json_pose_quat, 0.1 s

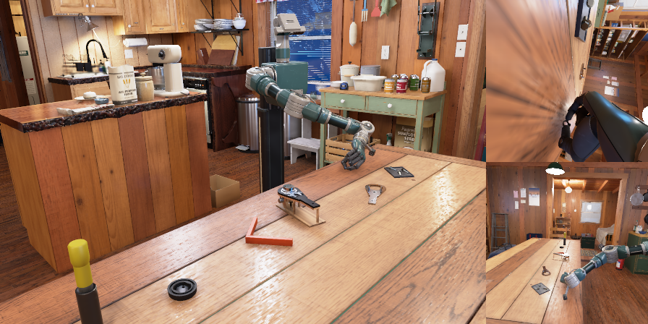R 634 -37 6, -12 -82 -56, 99 -15 0, 3, tips 17 33 106, 19 59 108, 7 45 63, -10 43 56, -22 42 51. Base. Camera 1917 -1053 558, -88 38 -30, 41 91 -4
{"arm": {"position": [0.634, -0.037, 0.006], "rotation": [0.305, 0.670, 0.577, -0.354], "gripper": 0.003, "thumb": [0.017, 0.033, 0.106], "index": [0.019, 0.059, 0.108], "middle": [0.007, 0.045, 0.063], "ring": [-0.010, 0.043, 0.056], "little": [-0.022, 0.042, 0.051]}, "base": [0.000, 0.000, 0.000]}

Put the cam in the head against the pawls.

{"arm": {"position": [0.634, -0.039, 0.007], "gripper": 0.000, "thumb": [0.018, 0.039, 0.104], "index": [0.020, 0.053, 0.105]}}
